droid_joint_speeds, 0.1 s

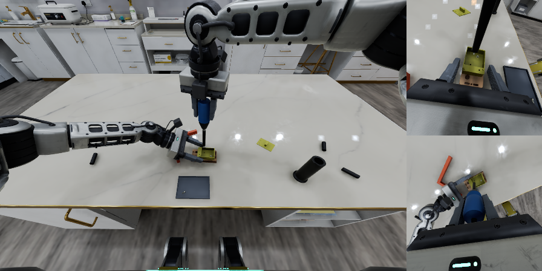R joints 108 13 -100 88 -72 85 -90, 437 -3 981, 0 0 -100, -31 -95 0, 37. L joints 71 37 -105 86 -29 34 -96, 432 12 791, -6 -87 -50, -100 7 0, 64. Torso joints 366. Base. Head 0 48. Camera 119 0 1237, 67 0 -74, 0 -100 0

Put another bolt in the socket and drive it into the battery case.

[-0.11, 0.02, 0.02, 0.04, -0.11, -0.01, -0.61, 0.75, 0.00, 0.00, 0.00, 0.01, 0.00, 0.00, 0.00, 0.42, -0.001, 0.000, 0.000, 0.00, 0.00, 0.00]
